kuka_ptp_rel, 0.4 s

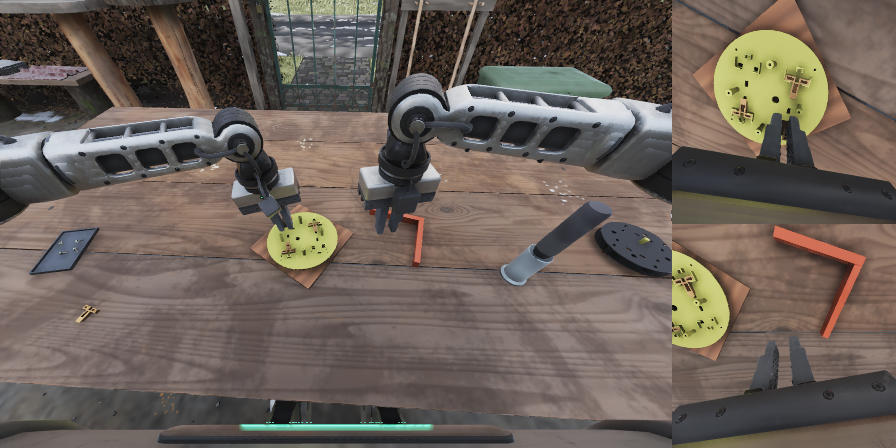R joints 87 34 -87 112 -91 93 68, 384 -95 106, -1 -1 -100, 18 -98 0, 15. L joints 81 40 -89 106 -96 79 -104, 430 111 56, 3 -15 -99, -18 97 -15, 8. Torso joints 320. Base. Head 0 50. Camera 117 0 429, 64 0 -77, 0 -100 0

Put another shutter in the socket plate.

L: PTP_REL {A1 -1.03, A2 0.15, A3 -0.68, A4 0.44, A5 -1.95, A6 -1.34, A7 0.42}
L: GRIP(6.2)
